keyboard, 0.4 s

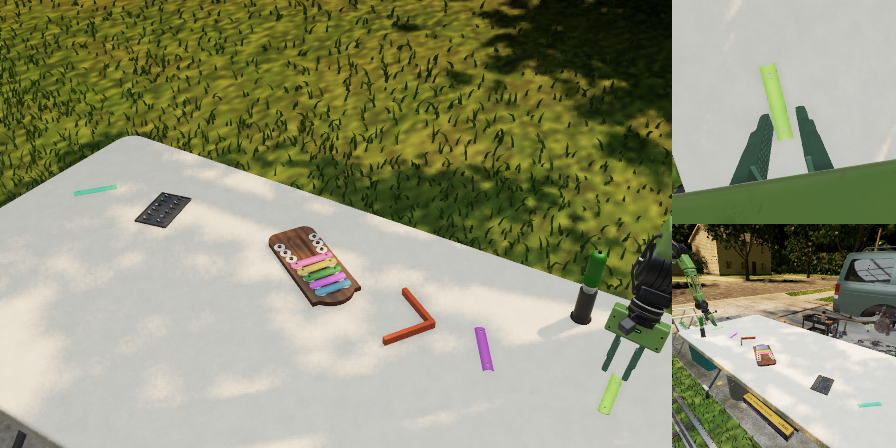R 580 1087 970, -29 91 -30, -84 -9 54, 30. Base. Camera 1123, 1 59 81, 100 -1 0

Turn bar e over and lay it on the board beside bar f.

> d5 f9 s2 k6 l1
